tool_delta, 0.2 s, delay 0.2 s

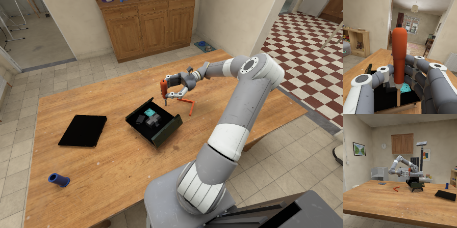R -26 521 559, -85 11 -51, -53 -13 84, 23, tips 0 -26 175, 30 19 178, 0 20 178, -30 21 178. Base. Camera 775, 0 79 62, 100 0 0

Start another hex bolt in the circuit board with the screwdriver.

R538522575514514514485t500522492i500489496m500487496r500488496 B500500500
